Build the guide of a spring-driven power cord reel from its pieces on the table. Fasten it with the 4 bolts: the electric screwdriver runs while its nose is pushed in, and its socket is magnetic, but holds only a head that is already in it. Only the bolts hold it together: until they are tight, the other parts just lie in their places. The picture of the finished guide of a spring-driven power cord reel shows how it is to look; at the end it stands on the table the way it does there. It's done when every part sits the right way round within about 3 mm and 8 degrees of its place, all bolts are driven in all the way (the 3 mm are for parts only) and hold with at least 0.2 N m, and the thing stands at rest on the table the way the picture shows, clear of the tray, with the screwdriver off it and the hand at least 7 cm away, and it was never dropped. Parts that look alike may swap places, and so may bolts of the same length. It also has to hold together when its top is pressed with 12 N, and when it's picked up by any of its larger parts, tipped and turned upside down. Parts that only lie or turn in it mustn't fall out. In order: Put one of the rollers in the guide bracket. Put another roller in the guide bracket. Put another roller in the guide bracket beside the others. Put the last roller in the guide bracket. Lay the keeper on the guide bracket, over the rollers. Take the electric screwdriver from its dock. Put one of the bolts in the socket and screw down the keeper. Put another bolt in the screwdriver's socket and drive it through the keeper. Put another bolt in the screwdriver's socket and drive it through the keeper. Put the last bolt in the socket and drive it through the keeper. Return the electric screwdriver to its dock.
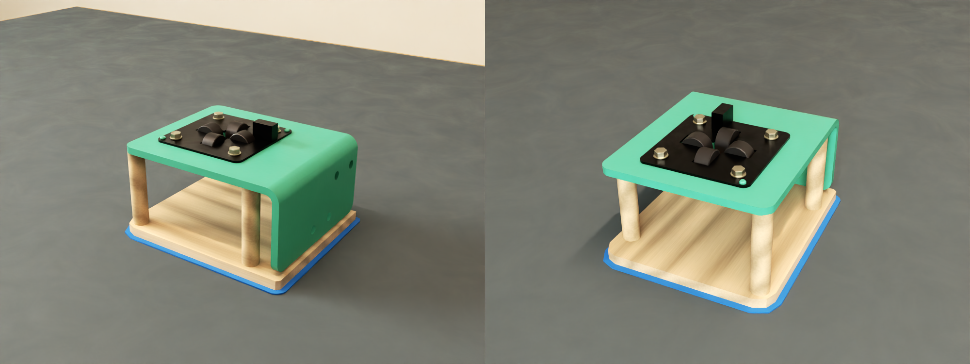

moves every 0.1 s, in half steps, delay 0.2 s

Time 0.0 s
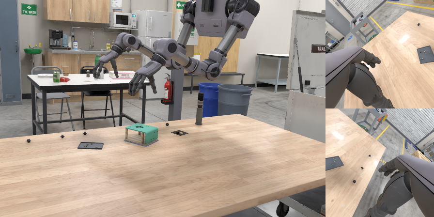C513 R427562690500600500414500448096t515488623i526605624m505606625r484606622l460602603e517541730 L483563600500600500585500552096t515512623i526395624m505394625r484394622l460398603e561542661

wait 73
Rm500496500
Rm500476497r501484501l501495502
Rm500449480r504456492l506472506
Ri500499500m500444456r505438465l512443491
Rm500464456r503451447l512442462
Rm500487472l506465453
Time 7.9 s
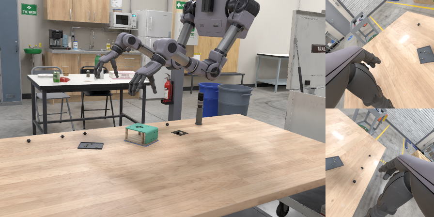C513 R427562690500600500414500448084t515488623i526605624m505568615r487576620l464585609e517541730 L483563600500600500585500552096t515512623i526395624m505394625r484394622l460398603e561542661

Ri500501500m500497491l501491468
Rm500499495r500499493l500501487
Rr500501496l500500495
hold
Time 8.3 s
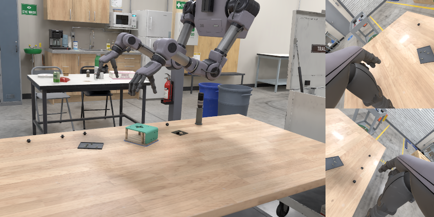C513 R427562690500600500414500448072t515488623i526605624m505544578r489539570l473537564e517541730 L483563600500600500585500552096t515512623i526395624m505394625r484394622l460398603e561542661

hold
Rt500501500i500499500
R506504506500496500500t500504501i500496501 L511496499
R514510513500492500500t500507501i499493501 L525490496500502500500
R528522528500486500500t500510501i499490501 L547480491500506500500
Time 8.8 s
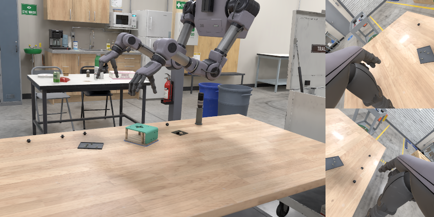C513 R427562690500600500414500448071t515489623i526604625m505544575r489540566l473537560e518541731 L483563600500600500585500552096t515512623i526395624m505394625r484394622l460398603e562542661

R538532538500482500500t500511500i499489500 L567472485500508500500
R549544551500476500500t500511497i499489496 L585464482500510500500
R557552556500470500500t500511492i499490492 L597462483502510499500
R560554561500468500500t500511488i499490488 L602458480502510499500
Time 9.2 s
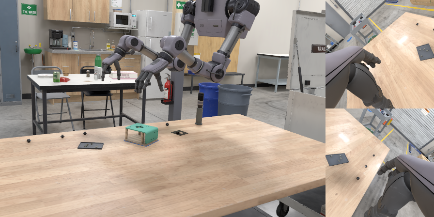C513 R434567696499600500421500439053t515500624i525592626m505544575r489540566l473537560e524546740 L494558598499600500588501548096t515512623i526395624m505394625r484394622l460398603e572546655

R559550559499468498500t500510487i499491488 L598460480502510499500
R558552558499468498500t500510491i499490491 L594462482500512500500
R559556557500468500500t500510496i499490496 L587466485500510500500
R562554558500468500500t500510499i499490499 L567472490502508499500
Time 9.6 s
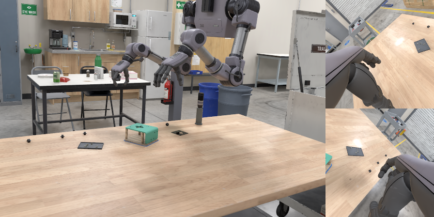C513 R446578709499600500438500422031t515514611i524578612m505544575r489540566l473537560e533551759 L515550593499600500591501541096t515512623i526395624m505394625r484394622l460398603e597546638

R561552560499468498500t500510500i499490500 L545480492
R554544555499472498500t500508500i499495500 L523492497502502499500
R548540552502476499500t500500499i500499499
R536530538500482500500t501501498i500495497m500500498r500500498l500501499
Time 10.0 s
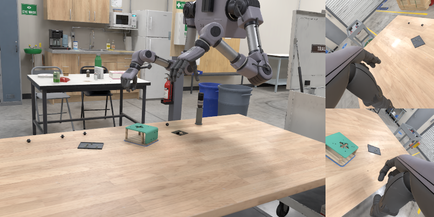C513 R460589721499600500458500409014t515526609i523566610m505544575r489540566l473537560e541550779 L528544591500600500593500537096t515512623i526395624m505394625r484394622l460398603e617537624

R525522525499488498500t501508496i499488494m500500497r500500497l500500497
R514512513499494498500t502516493i499482491m500500497r500500497
R504504503500498500500t501515494i499487494m500500497r500500497l500500497
Rt499495503i501509505m500500502r500500502l500500502
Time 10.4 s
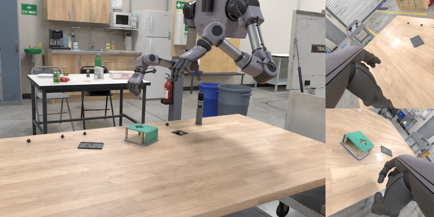C513 R467595728500600500469500405004t516532606i522557606m505544572r489540564l473538558e544548788 L528544591500600500593500536096t515512623i526395624m505394625r484394622l460398603e618536623

Rr500500503
Rl500500503
Ri500504502 L500498500
Ri500501501 B496498505
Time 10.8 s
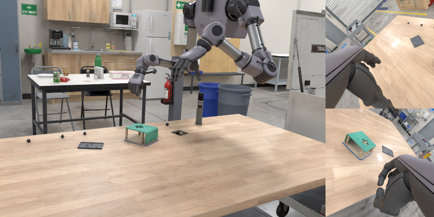C513 R467595728499600500469500405005t516532607i522561608m505544574r489540565l473537559e544548788 L528544591500600500593500537096t515512623i526395624m505394625r484394622l460398603e618536623

B489495515
B480491527
R505502504 B472488538
B465484549
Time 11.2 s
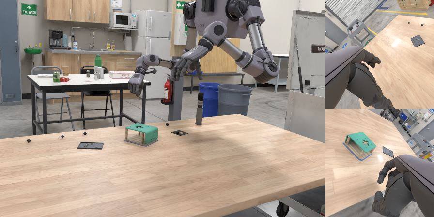C513 R468595727499600500472500404009t515530608i522563610m505544574r489540566l473537559e544548790 L534544592500600500592500539096t515512623i526395624m505394625r484394622l460398603e624536628

B459480557
B454477564
B448474572
B446473576
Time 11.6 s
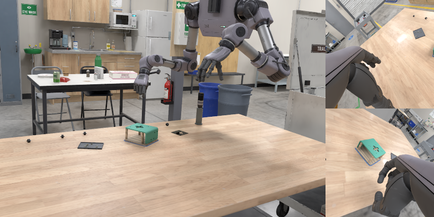C513 R478595725499600500486500401009t515530608i522563610m505544574r489540566l473537559e543548800 L563544601500600500585500552096t515512623i526395624m505394625r484394622l460398603e649536653

B444472579
B444471579
B444471580
B446473576
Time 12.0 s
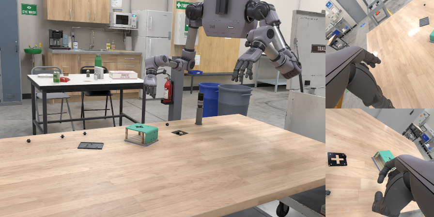C513 R493595725500600500509500400009t515530608i522563610m505544574r489540566l473537559e539548812 L603544623499600500571500570096t515512623i526395624m505394625r484394622l460398603e676536694

B448474573
B453477566
B459480558
B465483550
